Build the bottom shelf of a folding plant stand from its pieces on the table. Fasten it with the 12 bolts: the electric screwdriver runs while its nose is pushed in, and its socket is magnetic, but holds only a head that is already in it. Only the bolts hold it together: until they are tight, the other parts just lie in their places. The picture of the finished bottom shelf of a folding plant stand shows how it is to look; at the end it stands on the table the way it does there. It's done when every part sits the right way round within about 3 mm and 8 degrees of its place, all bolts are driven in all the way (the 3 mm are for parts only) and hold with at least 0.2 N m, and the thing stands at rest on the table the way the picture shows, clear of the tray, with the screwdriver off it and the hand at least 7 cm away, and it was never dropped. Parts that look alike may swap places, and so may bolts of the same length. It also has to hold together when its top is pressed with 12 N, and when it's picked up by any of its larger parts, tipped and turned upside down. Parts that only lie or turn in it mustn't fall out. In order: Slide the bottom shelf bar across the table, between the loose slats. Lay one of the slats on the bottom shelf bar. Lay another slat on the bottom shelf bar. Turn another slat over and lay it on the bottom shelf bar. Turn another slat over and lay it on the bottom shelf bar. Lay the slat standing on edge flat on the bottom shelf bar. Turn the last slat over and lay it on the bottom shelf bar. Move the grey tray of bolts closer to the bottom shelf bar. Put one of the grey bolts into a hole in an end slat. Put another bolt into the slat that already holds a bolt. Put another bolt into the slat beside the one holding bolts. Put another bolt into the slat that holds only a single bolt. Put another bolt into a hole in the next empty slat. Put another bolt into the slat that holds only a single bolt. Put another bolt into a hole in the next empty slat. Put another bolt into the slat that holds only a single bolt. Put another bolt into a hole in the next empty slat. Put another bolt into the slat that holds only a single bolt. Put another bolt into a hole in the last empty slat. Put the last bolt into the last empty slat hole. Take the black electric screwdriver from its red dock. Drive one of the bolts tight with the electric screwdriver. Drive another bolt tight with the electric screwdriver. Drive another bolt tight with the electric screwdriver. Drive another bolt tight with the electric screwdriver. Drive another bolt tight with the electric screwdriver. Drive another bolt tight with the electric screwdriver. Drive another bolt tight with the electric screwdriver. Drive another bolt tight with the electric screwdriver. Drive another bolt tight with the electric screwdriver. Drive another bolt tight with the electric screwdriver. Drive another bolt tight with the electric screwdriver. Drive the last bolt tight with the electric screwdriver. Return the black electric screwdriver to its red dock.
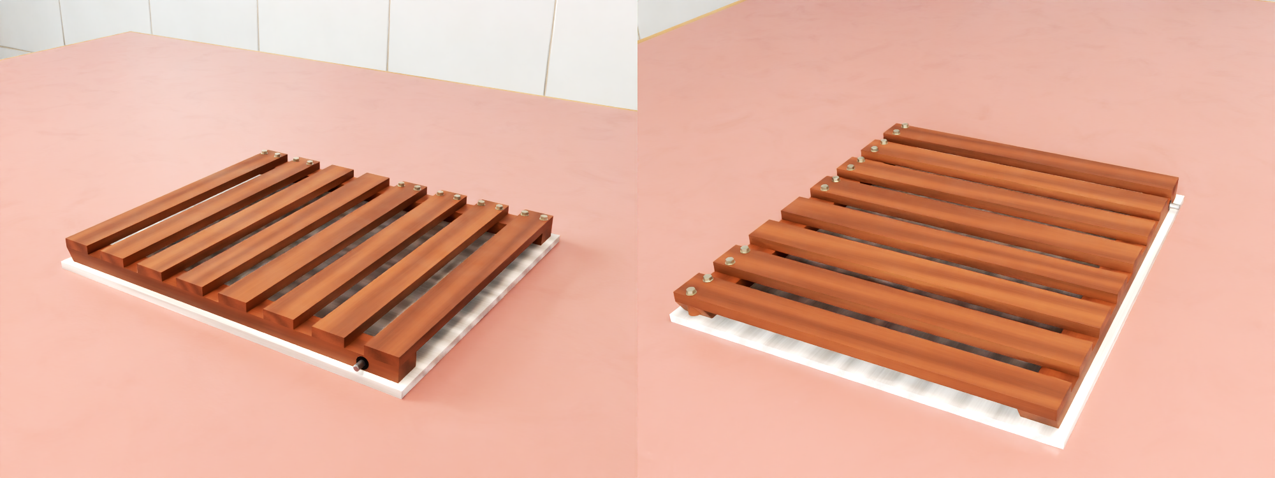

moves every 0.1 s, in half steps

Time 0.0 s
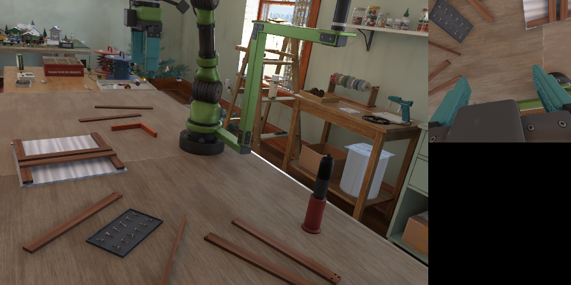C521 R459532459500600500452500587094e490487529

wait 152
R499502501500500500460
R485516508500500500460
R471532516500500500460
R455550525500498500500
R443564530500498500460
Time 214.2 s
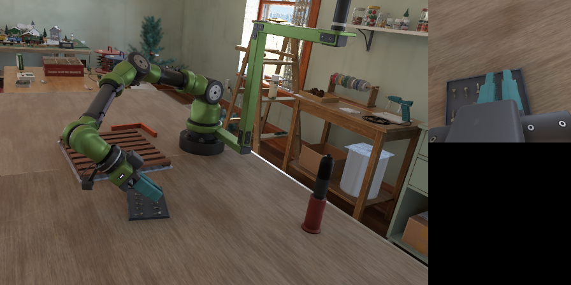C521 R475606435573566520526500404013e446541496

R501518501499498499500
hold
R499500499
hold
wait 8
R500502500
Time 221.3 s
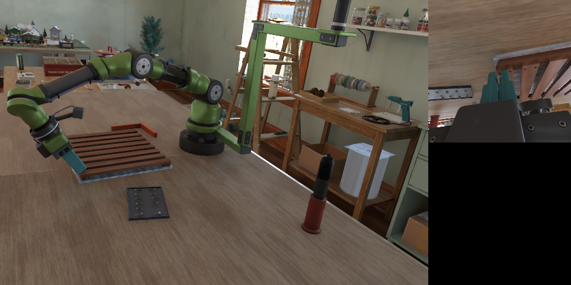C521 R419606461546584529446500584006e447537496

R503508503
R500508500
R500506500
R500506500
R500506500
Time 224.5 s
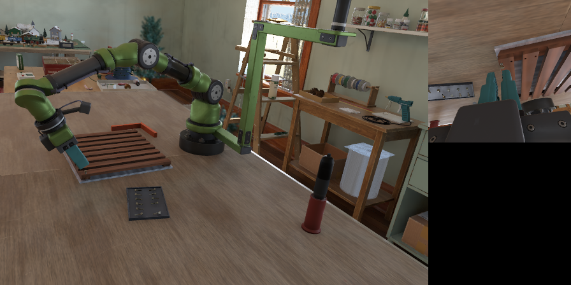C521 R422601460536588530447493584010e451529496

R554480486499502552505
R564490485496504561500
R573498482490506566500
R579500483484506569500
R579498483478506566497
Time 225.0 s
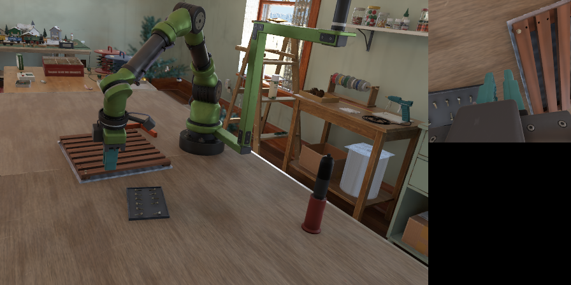C521 R441599456481596520461474588015e481503500

R572500484475504555500
R566500486472504550500e581474524
R563502489471504545507
R560504489471502540500
R560506489470502538500
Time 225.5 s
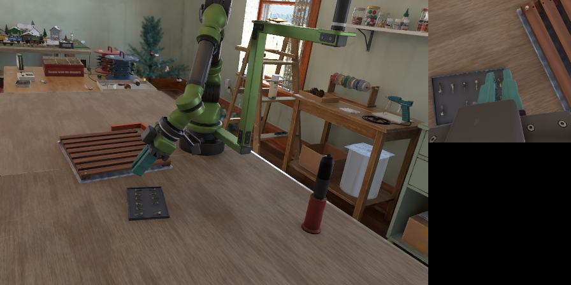C521 R457599453445583499472483594012e501495507

R556512490467502535500
R552526488467500532500
R537536490475498523500e496530457
R519538494485498511500e486530461
R503528497
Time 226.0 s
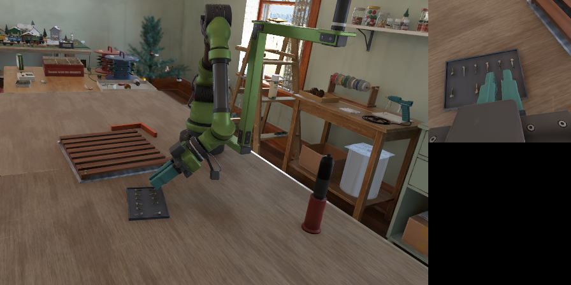C521 R469607451427565480473500596012e501501499

R500514500
hold
hold
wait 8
R500506500
R500512500
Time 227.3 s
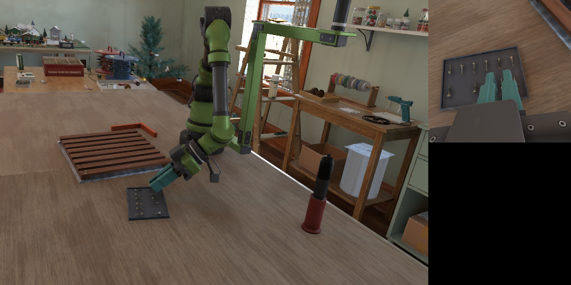C521 R469608451427565480473500596012e501502498

R500516500500502500500
R500514500
R500512500
R500510500
R500506500
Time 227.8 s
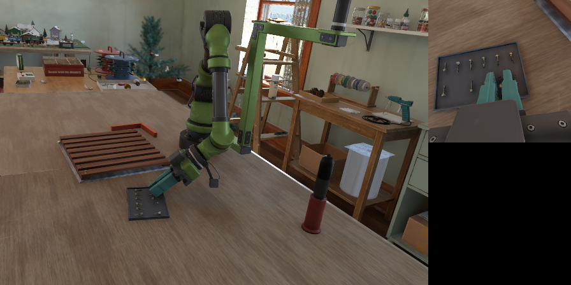C521 R469612451427565481474500597012e501505495

R500504500500500500488
hold
hold
hold
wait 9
R500496500
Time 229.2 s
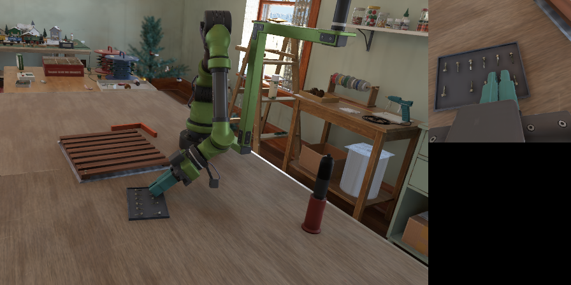C521 R469612451427565481474500597006e501505495

R496476501502500496500e476482519
R483458505509502489500
R456454511523506471500e439460558
R434462514532508455500
R420472519532506446500
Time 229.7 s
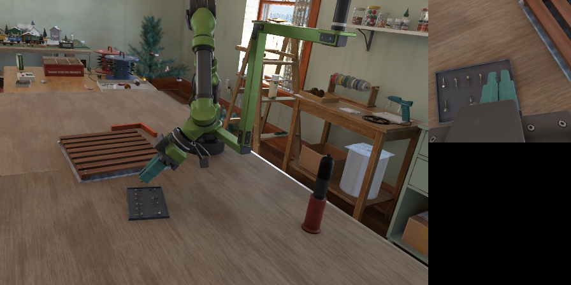C521 R460603453441580494477490597006e489497506

R415482520530504443500
R414486521527502440500
R415488523523500436500
R415492523519500434500
R415494523513500434500
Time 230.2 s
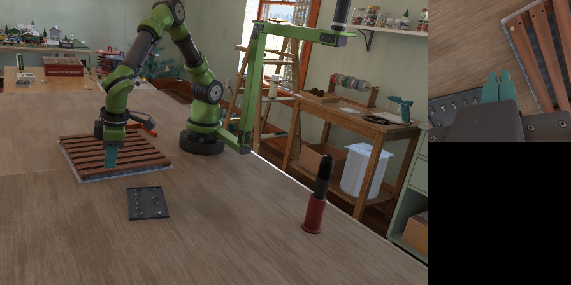C521 R437599458494598517471481594006e464503511

R417496524506500435500
R418498523500502438500
R427508521498502445500
R441520518497500455500
R466532510497500473500
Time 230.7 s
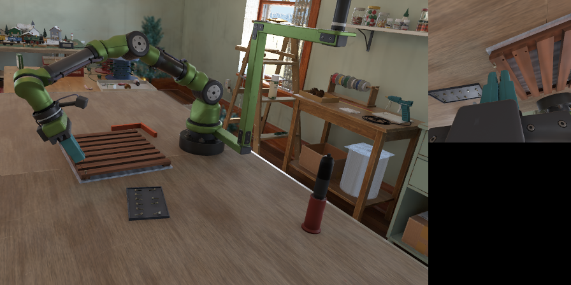C521 R417599463546587518467498594006e440529509

R487536504501500489500
R499524501
hold
R500502500
hold
hold
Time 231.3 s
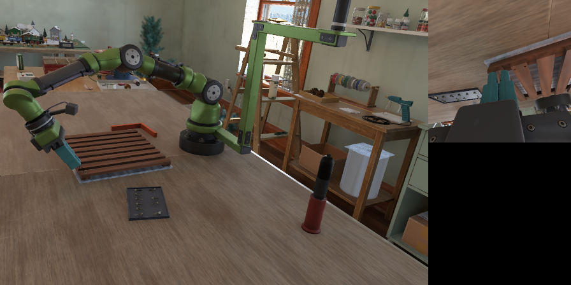C521 R415605464551584518467500594006e438536507

R500500500
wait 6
R506502503
R511506506
R511506506
R508506506
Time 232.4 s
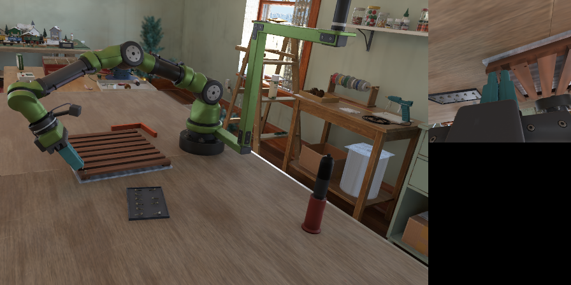C521 R417606465550584518466499594006e438534508

R504506504
R501506501
R500508500
R500508500
R500506500
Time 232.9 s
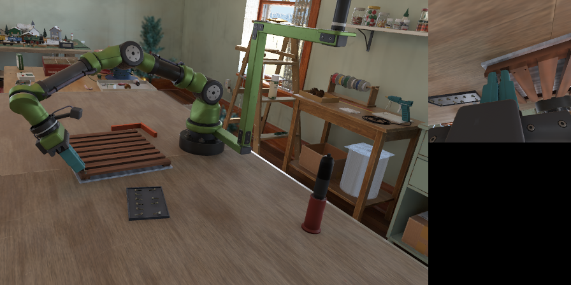C521 R417607465551584518467500594006e438534509

R500504500
R500504500
hold
hold
hold
Re509494489
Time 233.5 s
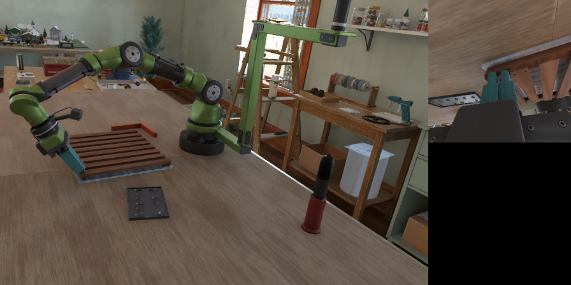C521 R417608465550584518467499594006e438534509

hold
hold
hold
hold
hold
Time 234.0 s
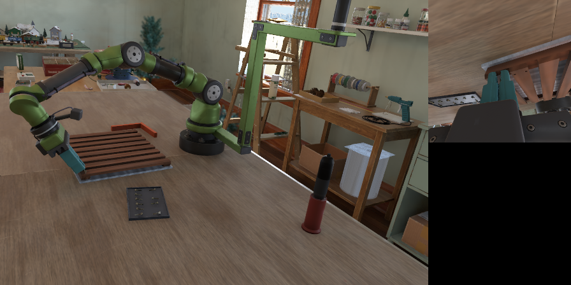C521 R417608465550584518467499594006e439533507

hold
hold
hold
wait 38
R500500500500500500515
R500500500500500500504
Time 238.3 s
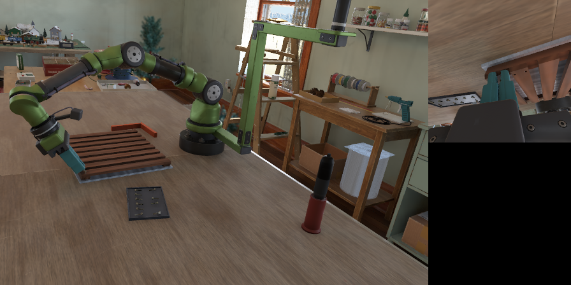C521 R417608465550584518467499594006e439533507

hold
hold
hold
hold
hold
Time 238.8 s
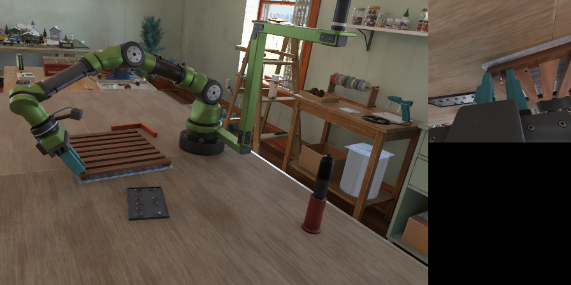C521 R417608465550584518467499594021e439533507

hold
R499492499
R497472497
R505456490501498507500
R527456479503496527500
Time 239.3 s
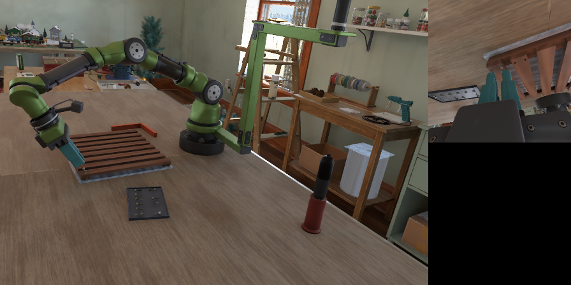C521 R418602464546587519466497594010e441530507

R551468470505496544500
R568484465504496555500
R574496463501496558505
R577500463496498561500
R577500463490498560500
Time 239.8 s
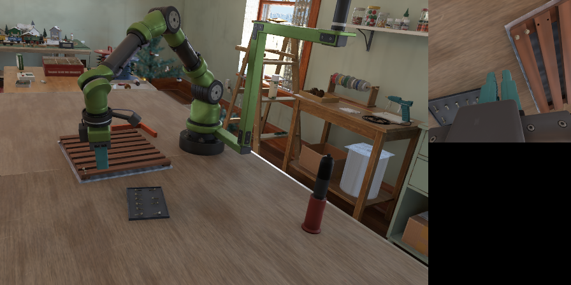C521 R435599456501598521468481593010e464506506

R578500461486498559500
R580502463482498557497
R582502463477496556500
R584502464473496554500
R582504466469494552500e575502481
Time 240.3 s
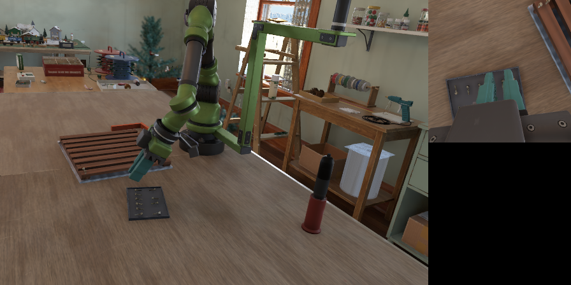C521 R460599445445584499475485596012e490498503

R577510468467494547500e552514474
R564522472468494537500e534526463
R545532478475494526500e519534458
R522538488487498512500e499532463
R507532496496500504500
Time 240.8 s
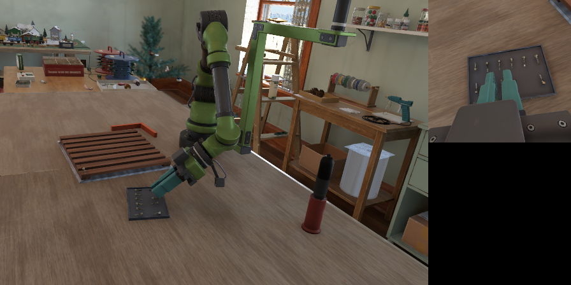C521 R472607440427566480473499596012e499505495

R500516500e489512488
R500504500
hold
hold
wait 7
R500506500
